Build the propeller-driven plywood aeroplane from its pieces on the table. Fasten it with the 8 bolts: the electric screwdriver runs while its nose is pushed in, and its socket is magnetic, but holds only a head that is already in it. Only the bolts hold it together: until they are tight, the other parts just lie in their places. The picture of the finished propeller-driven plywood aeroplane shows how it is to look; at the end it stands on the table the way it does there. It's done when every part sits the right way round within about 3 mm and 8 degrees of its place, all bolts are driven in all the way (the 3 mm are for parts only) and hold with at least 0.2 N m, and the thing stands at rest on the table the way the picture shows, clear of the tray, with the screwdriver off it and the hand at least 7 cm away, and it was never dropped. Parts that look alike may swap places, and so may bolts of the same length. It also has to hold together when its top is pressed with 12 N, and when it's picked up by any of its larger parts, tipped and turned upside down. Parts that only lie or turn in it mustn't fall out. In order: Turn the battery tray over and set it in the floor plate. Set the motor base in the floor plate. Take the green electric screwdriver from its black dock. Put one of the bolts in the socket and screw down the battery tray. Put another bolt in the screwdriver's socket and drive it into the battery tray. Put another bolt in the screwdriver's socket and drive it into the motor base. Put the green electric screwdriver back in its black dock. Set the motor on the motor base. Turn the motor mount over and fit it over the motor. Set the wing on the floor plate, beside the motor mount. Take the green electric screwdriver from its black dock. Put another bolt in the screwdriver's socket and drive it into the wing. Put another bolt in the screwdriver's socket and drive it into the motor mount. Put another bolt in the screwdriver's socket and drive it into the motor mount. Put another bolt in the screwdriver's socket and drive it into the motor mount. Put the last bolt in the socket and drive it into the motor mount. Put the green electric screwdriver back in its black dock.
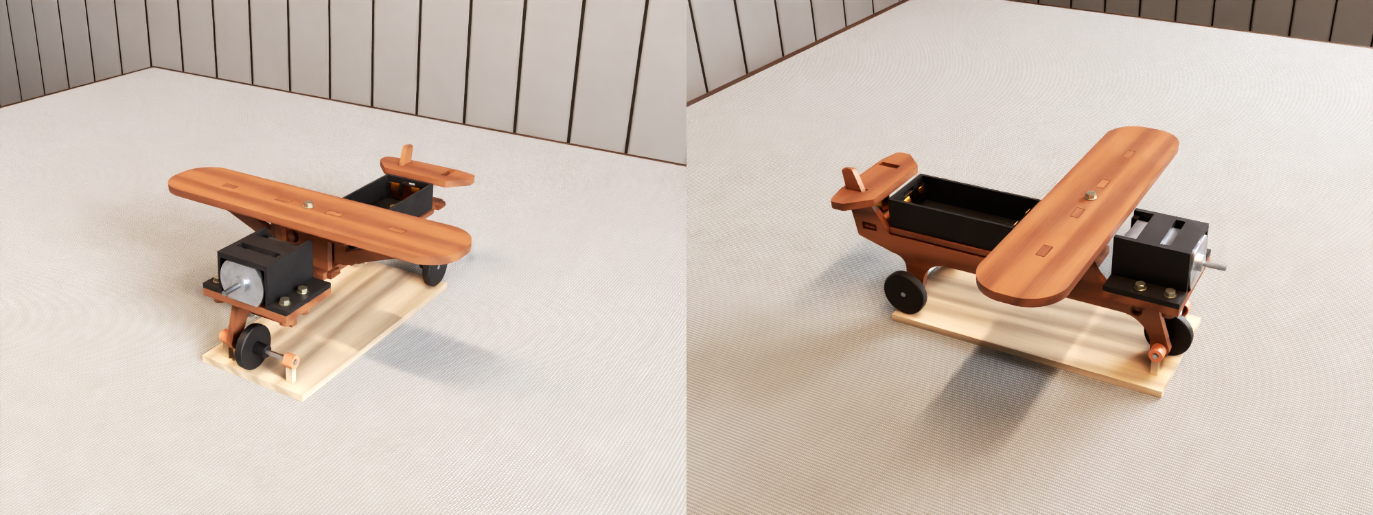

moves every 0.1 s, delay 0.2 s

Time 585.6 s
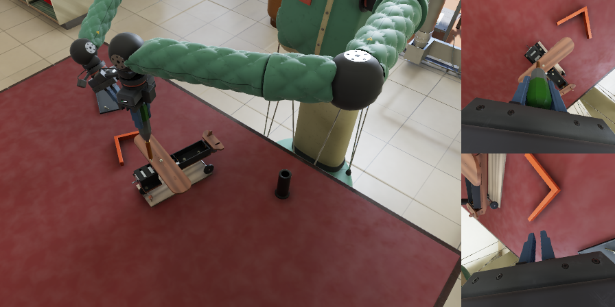C548 R407739529546585473417552521012e416658662 L445687449501600502538498593033e567622415

R476508524519531511500 L501515494499504501500
R476508524518532513500 L502517498
R477510523515531514500 L502516499
R481511520512527512500 L502513499
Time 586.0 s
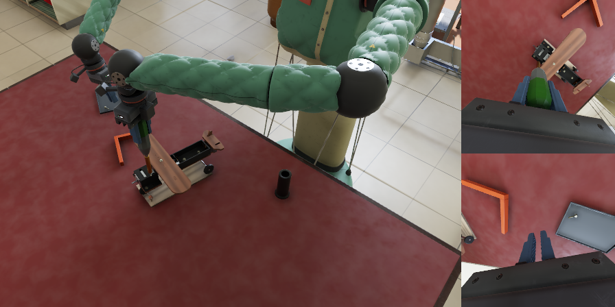C548 R395744540522597487432525569012e416654666 L445693441501600501549499587033e568625414

R486514516508520510500 L501508500
R492513508505511506500 L501502500
R498510503502505503500 L502499501
R501507500
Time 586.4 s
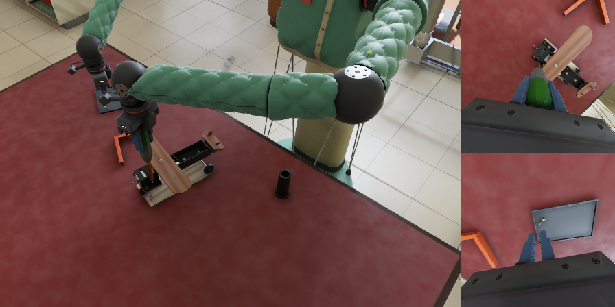C548 R385750549502600500463500593012e417654667 L445700441501600501549499587033e568629414

hold
hold
hold
hold
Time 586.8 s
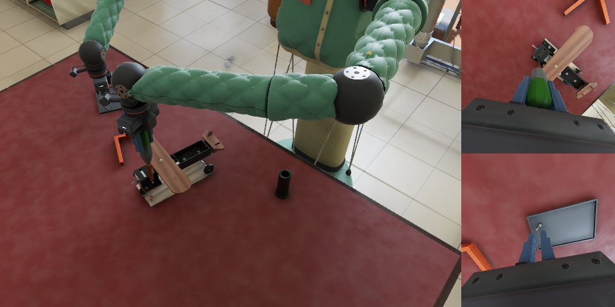C548 R384754549500600502468498595012e417655666 L445700441501600501549499587033e568629414

hold
L501498500
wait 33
R501498500500501500500e496501491
R501497501500504500500 Le492501505
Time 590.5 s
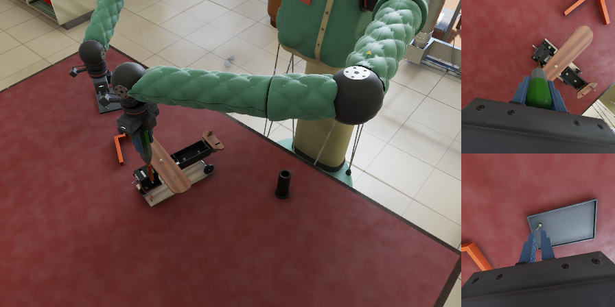C548 R384754549500600502468498595012e417655666 L445700441501600501549499587033e568629414

R501495500500508500500e497502492
R502494500500515500500 L502495500500500500500
R502493499500523500500 L502496500
R502493499500530500500
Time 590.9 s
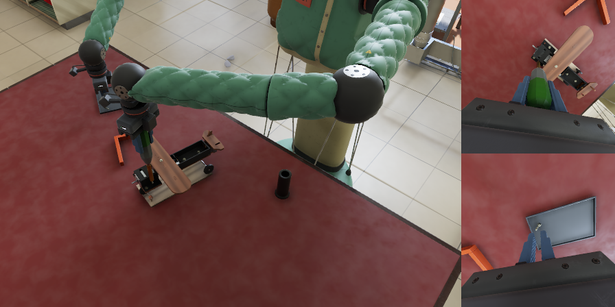C548 R384754549500600502474498596012e416655666 L445701441501600501549499587033e568628414

R502490498500532500500
R502494499500529500500
R501499500500525500500
R501504500500517500500
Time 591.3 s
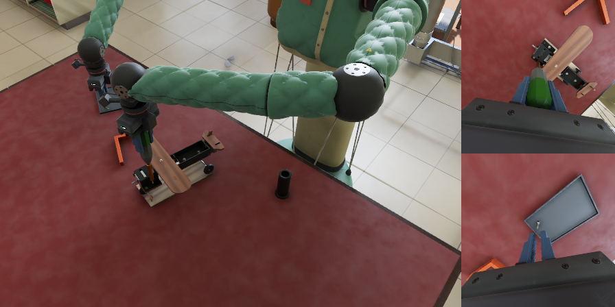C548 R384751549501600502515498599012e417654666 L445700441501600501549498587033e568628414

R501505499500509500500
R501505499500504500500
R501503500
hold
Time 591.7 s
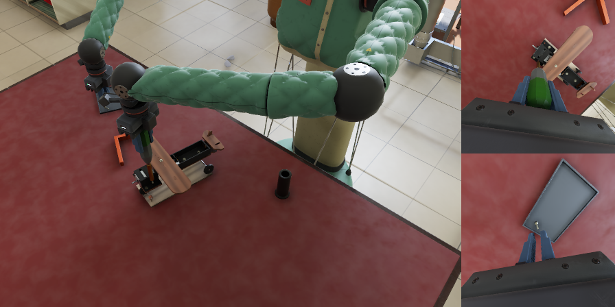C548 R384753549502600502541498591012e417655665 L445700441501600501549499587033e568628414

hold
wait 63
R500499500 L501498501
R500501501 L501500501
R499504501500501500500 L501501501
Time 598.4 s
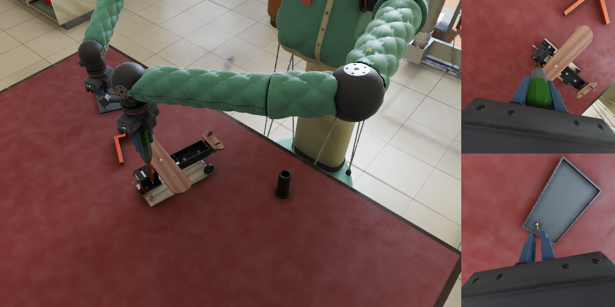C548 R384754549502600502542498591012e416656665 L445700441501600501549499587033e568628414

R498507502 L501501501
R498509502 L501500500
R499508501 L501500500
R500507501
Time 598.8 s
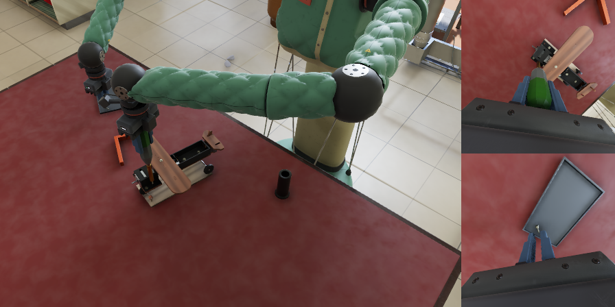C548 R383756549502600502543498590012e416657665 L444702441501600501549498587033e567628414

R500505501e496503490 L502499501
R501503500 L502499501
R501501499500500501497 L502499500
R501500500 L502499500
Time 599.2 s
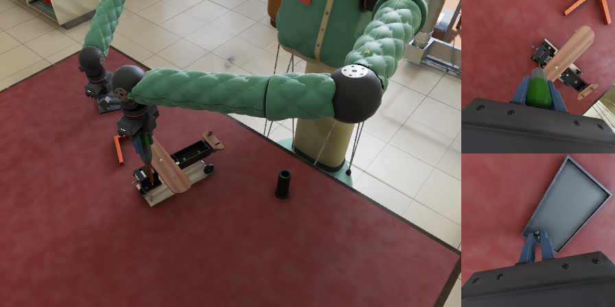C548 R382761550502600502543498590012e416657664 L444703441501600501549499587033e567629414

R501499500500500500505
R501498500
R501498500500500500507
R501498501
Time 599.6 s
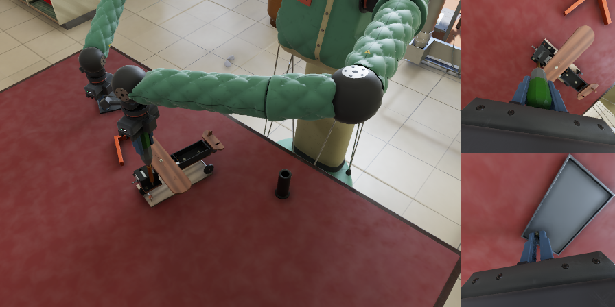C548 R382761550502600502543498590009e416658663 L445703441501600501549499587033e567629414

R501497503 L502500500
R502497504
R502498505
R502499504
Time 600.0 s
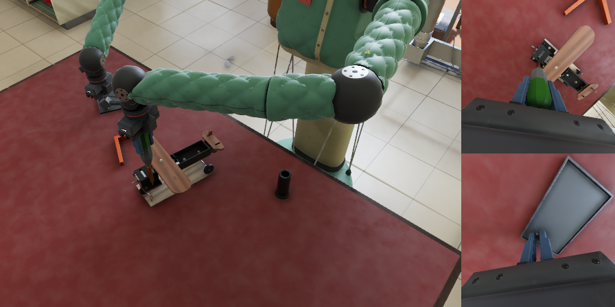C548 R382761550502600502543498590008e416657664 L445703441501600501549499587033e567629414

R501499504500500500514
R501498503500500500504
R501498502
hold
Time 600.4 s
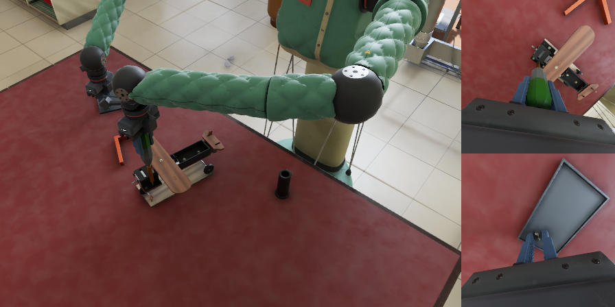C548 R382762552502600502543498590023e417657665 L445703441501600501549499587033e567629414

hold
R501498500
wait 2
R502498499
R504499499
R505500499
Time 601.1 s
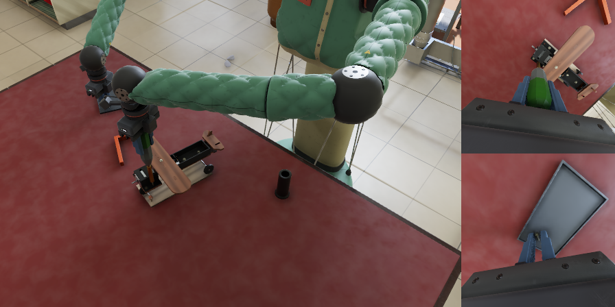C548 R382762552502600502543498590012e417657665 L445703441501600501549499587033e567629414

R505500499
R504500499
R503500499
R502500500
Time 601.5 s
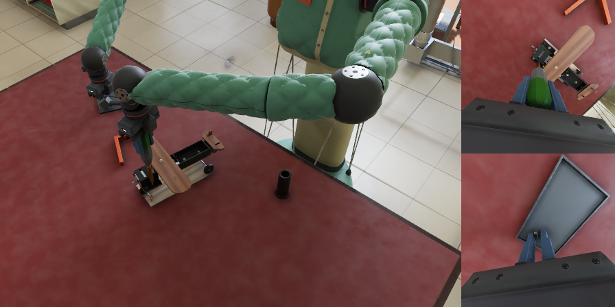C548 R384762552502600502543498590012e417657665 L445703441501600501549499587033e567629414

hold
R501499500500500500487
hold
hold
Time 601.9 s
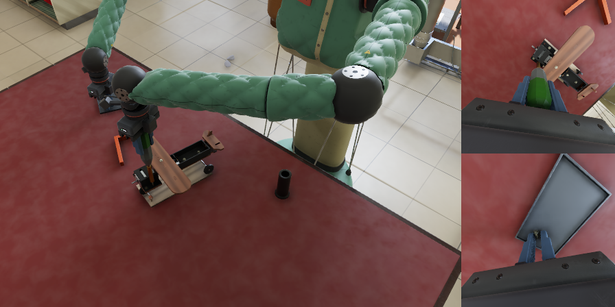C548 R384763552502600502543498590012e417658665 L445703441501600501549499587033e567629414

hold
hold
hold
hold
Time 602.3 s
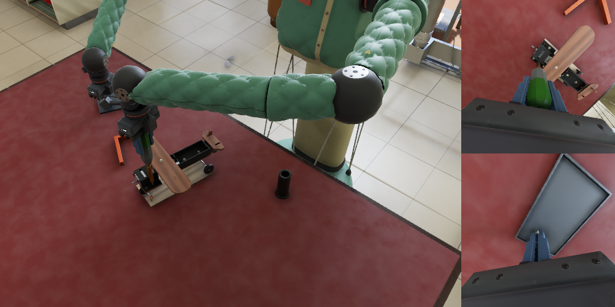C548 R384763551502600502543498590003e416658665 L445703441501600501549499587033e567629414

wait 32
L502499501
L502498501
L502497501
L501497500
L501497499
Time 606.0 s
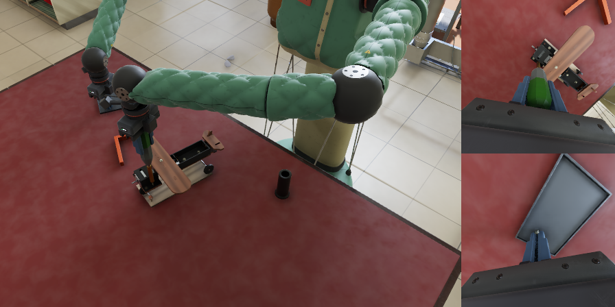C548 R384763551502600502543498590003e416658665 L445703441501600501549499587033e567629414

L501498498
hold
hold
hold
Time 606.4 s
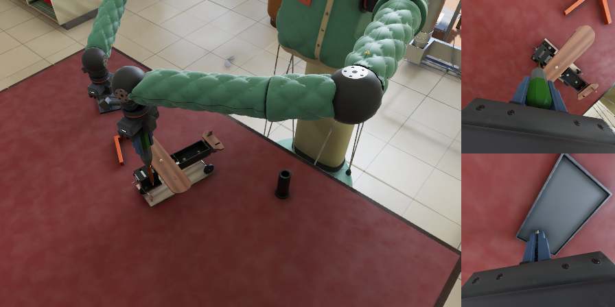C548 R384763551502600502543498590003e416658665 L444703441501600501549498587033e567630414

L502498501
L501498502
L501498502
hold
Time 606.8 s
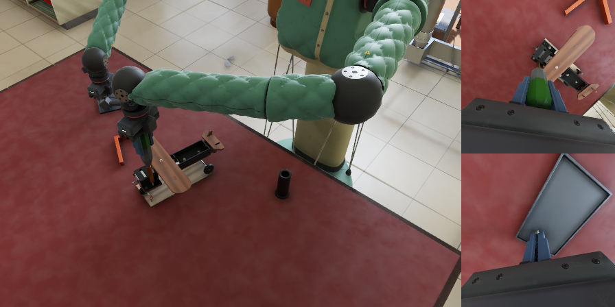C548 R384763551502600502543498590003e417658665 L445703441501600501549498587033e567630414

hold
hold
hold
hold
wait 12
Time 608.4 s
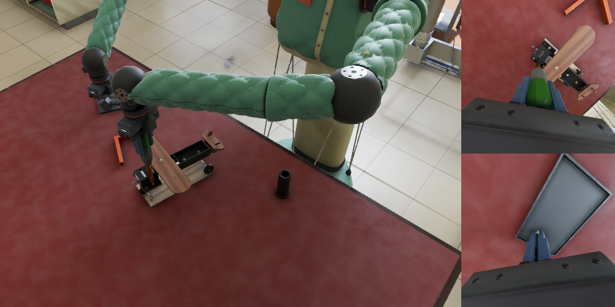C548 R384763551502600502543498590003e417658665 L444703441501600501549499587033e567629414

hold
hold
hold
hold
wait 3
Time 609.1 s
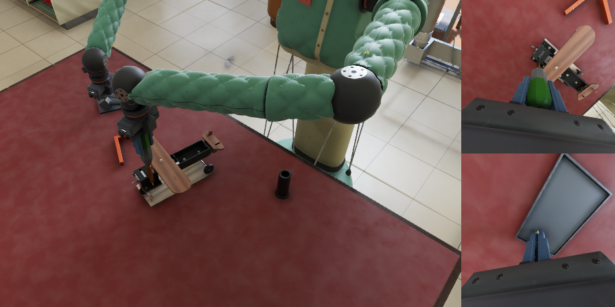C548 R384763551502600502543498590003e417658665 L444703441501600501549499587033e567629414

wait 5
R502497501
R501494501 L501499500
R502489498500499500500 L501500500
R505485494499495499500 L501501500
R508482487497489497500 L502502500
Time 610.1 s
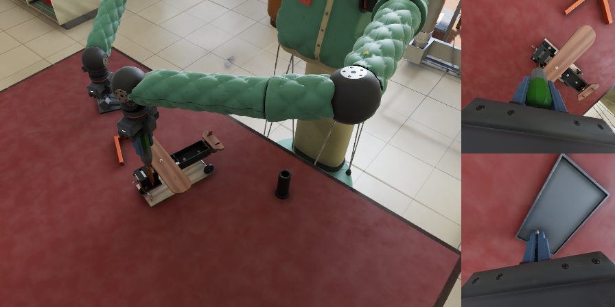C548 R384762552502600502543498590003e417657665 L444704441502600501549499587033e567630414

R512480477495481494500 L502502501
R516480467493473492500 L501501501
R520482459491468491500 L501501501
R521485457489466490500 L502502500
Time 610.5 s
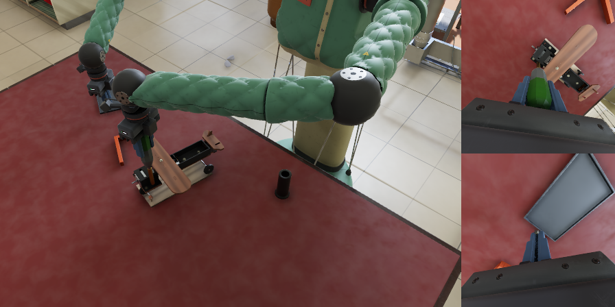C548 R388754544509600497521501598003e416657664 L444705441501600501549499587033e567631414

R520485458487466491500e490510466 L502503500501500501500
R520484459485466492500
R520482459484467493500 L501502501
R522482458482467494500
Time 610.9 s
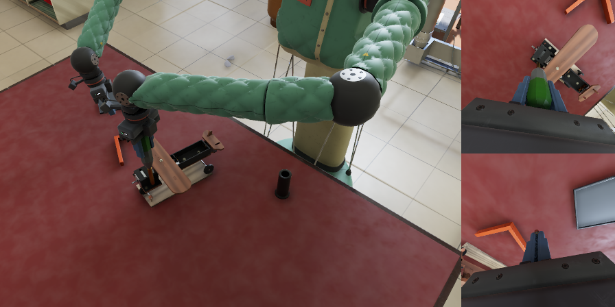C548 R397748525526596489472518594003e412660653 L444706441501600501549498587033e567631414

R522483459481469495500 L501502501
R522484460479470495500
R521484460477470496500 L501502501
R521484460476471497500
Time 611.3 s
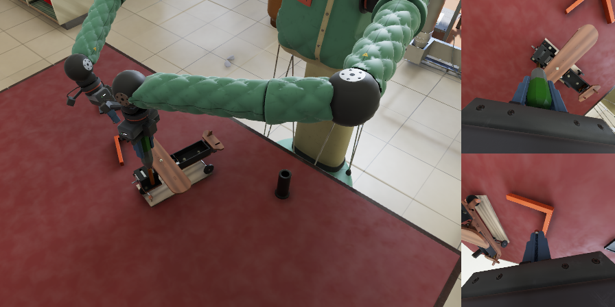C548 R406741506542589480435545561003e410664641 L444706441502600501549498587033e566631414

R522483460475472498500 L502502501
R522483460473473498500 L502502501
R521484460472475498500e503521463 L502503501
R522486458471476499500
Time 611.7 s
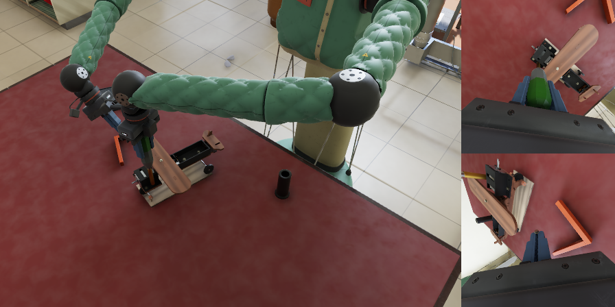C548 R415734488557577472421561508003e410672629 L444706441502600501549498587033e567631414

R521488458471478500500
R521492459470479501500
R519494459468480501500
R518497460467481501500
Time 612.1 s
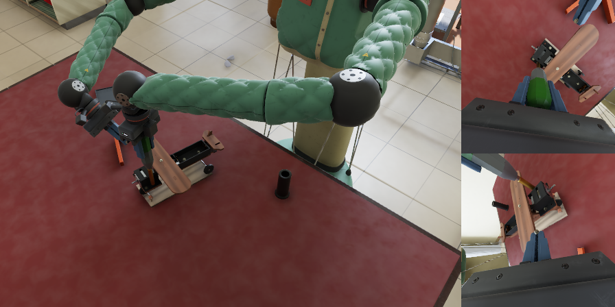C548 R425729470570562464429553454003e412681615 L445707441501600501549499587033e567631414

R518498461466483502500
R518500464469486502500 L501502500
R515504472476490501500
R511506480482493501500
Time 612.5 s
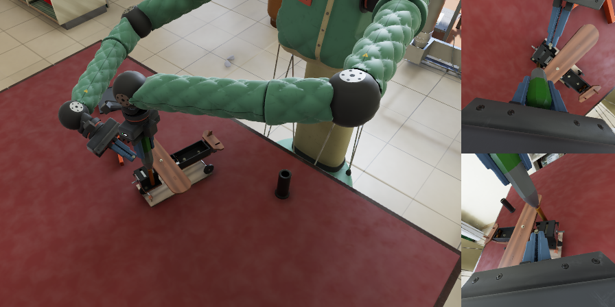C548 R432728452580543458447519417003e418695599 L444707441501600501549498587033e566631414

R506507489490497501500
R503505496
R502504499499500500500
R502503499
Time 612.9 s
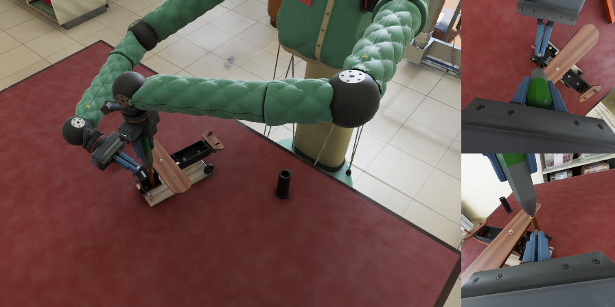C548 R436731445583535457454499411003e423703590 L444707441502600501549498587033e566631415

R501502500
R501501500 L502502500
hold
R502499501 L502502500
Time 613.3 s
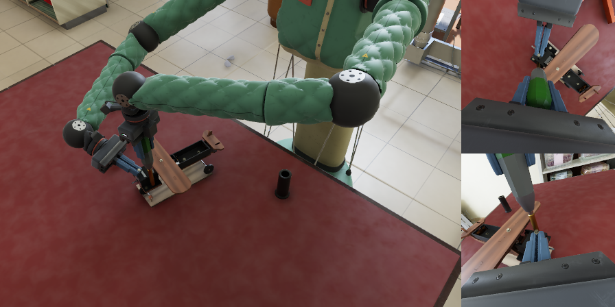C548 R436732444583534457454499411003e424704590 L444707441502600501549498587033e566631415

L502502500
hold
L501502500
hold
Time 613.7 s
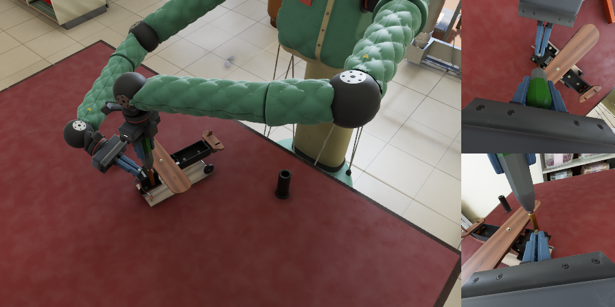C548 R436733444583534457454499411003e424704590 L445707441501600501549498587033e567631414

hold
L502502501
hold
L501501501
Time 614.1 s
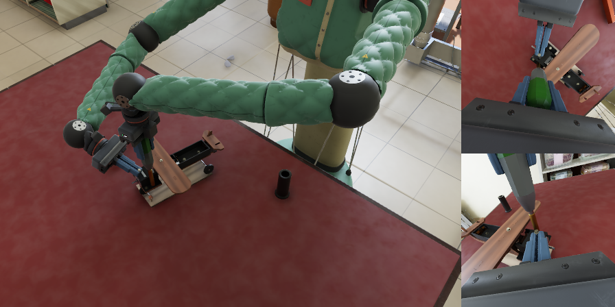C548 R436733444583534457454499411003e424704590 L444707441502600501549498587033e566632414

hold
hold
hold
hold
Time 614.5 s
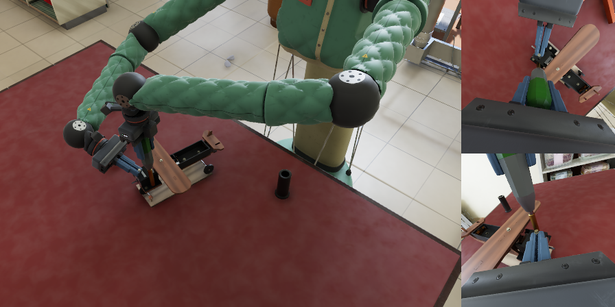C548 R436733444583534457454499411003e424704590 L444707441502600501549498587033e566631415

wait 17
R501499500 L502499500
R501500500 L502497501
R501501499 L502496501
L501494501
L501491500
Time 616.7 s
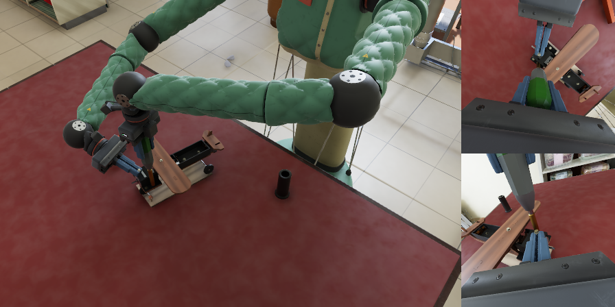C548 R436733444583534457454499411003e424705590 L445707441501600501549498587033e567631414

L501485500
R501500500 L501480500
R501498501 L502473500
R501494501 L502466501
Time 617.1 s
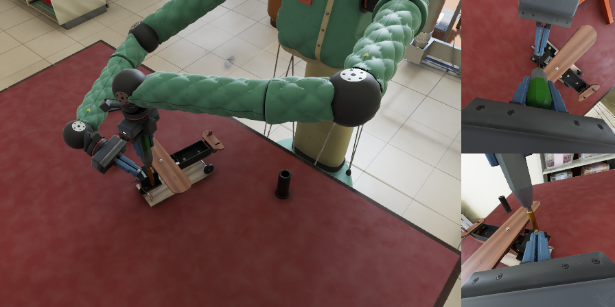C548 R436733444584534457454499411003e424705589 L444704441501600501549498587033e567630414

R502487503 L502461502
R503482507 L502462506
R504481517499500499500 L502470512
R504483528498501497500 L501479521
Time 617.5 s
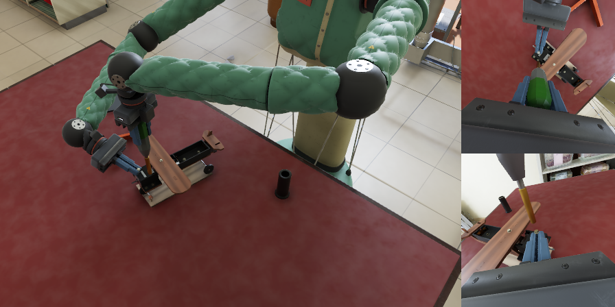C548 R436730445583534457454499411003e423703592 L444689442501600502549498587033e568622414

R502488537498501496500 L500489531
R502493544498501496500e498502536 L499493538
R504498545498501496500 L500495541
R505501543498501496500 L500496542
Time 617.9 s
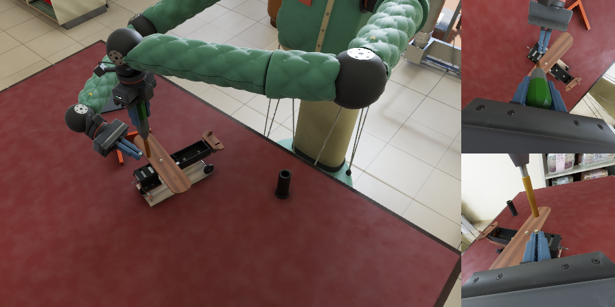C548 R437724456584531455453498412003e422703603 L444682450501600501549498587033e566619416

R505502542498501496500 L500497544
R505502541498500496500 L499496543
R505502541498500496500 L500496543
R504502541498501496500 L500496543
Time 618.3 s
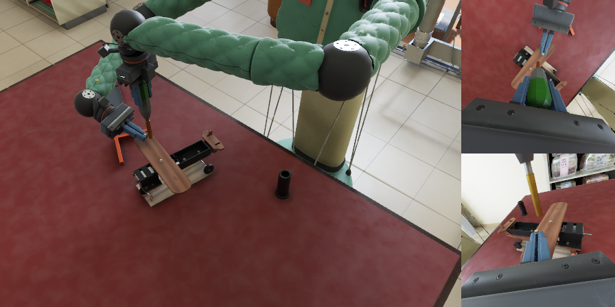C548 R438724475584525452451498413003e422703624 L443681469501600501549499587033e560618420

R504502537498501496500 L500496543
R505502531499500497500 L499497540
R504501520499500498500e502498512 L499501528
R503500511 L500504518
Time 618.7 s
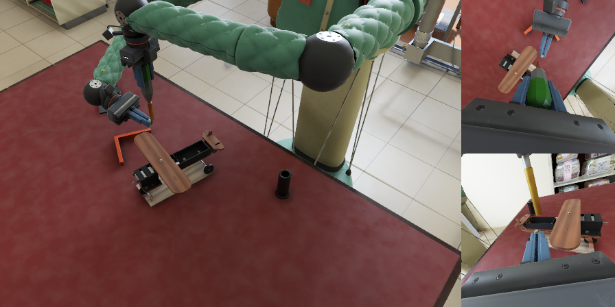C548 R439726493585518450450499414003e424702642 L442681488501600501549499587033e552616426

L502504508
L502503503e493504505
hold
L502498501
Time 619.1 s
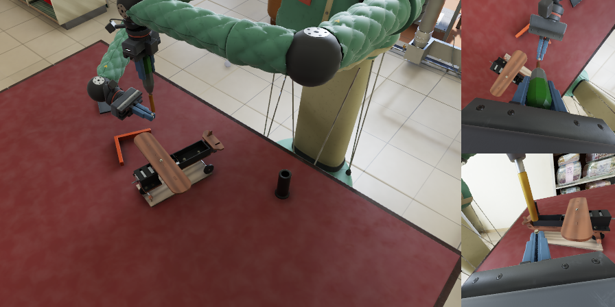C548 R440727499585516450450499414003e425701647 L441683497501600501549498587033e547617429

hold
hold
hold
hold
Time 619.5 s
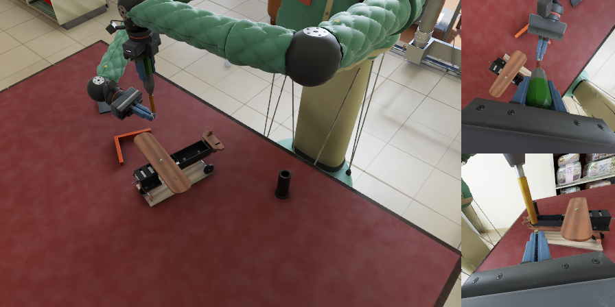C548 R440726499585516450450499414003e425701647 L441684498501600501549498587033e547617429

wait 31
R502498500
R504497499
R506496498
R506494497500500501500
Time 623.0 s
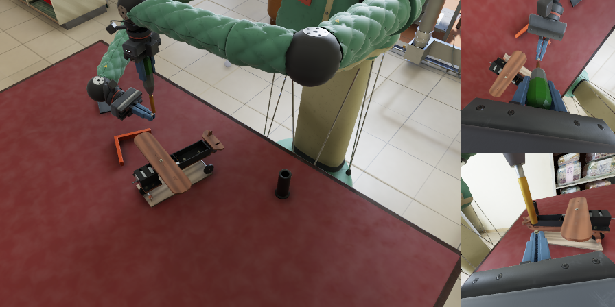C548 R440726498585516450450499414003e425701647 L441684497501600501549498587033e547617429

R505493497
R503494498
R502496500
hold
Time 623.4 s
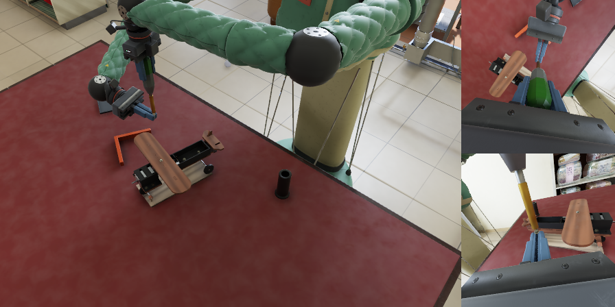C548 R442725497585517450450498414003e425700646 L442684497501600501549498587033e547617429

hold
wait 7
R502498500
R501497500
R501496500
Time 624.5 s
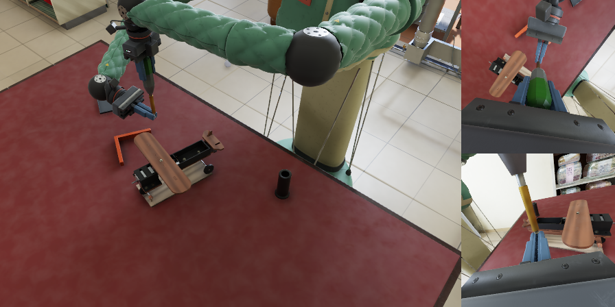C548 R442724497585517450450499414003e425700647 L441684497501600501549498587033e547617429

R501496499
R501497500
hold
R501498501 L502498500500500500500
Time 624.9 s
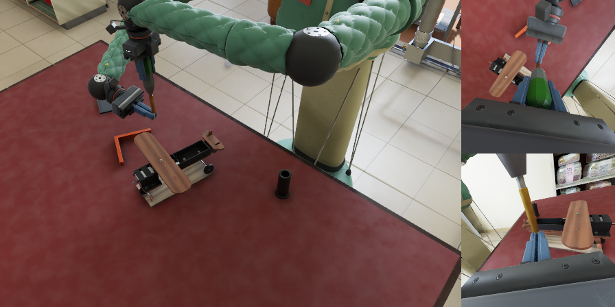C548 R442723497585517450450498414003e424700646 L441684497501600501549499587033e547617429

R500498500
hold
R502497499
R504497500
R504497501
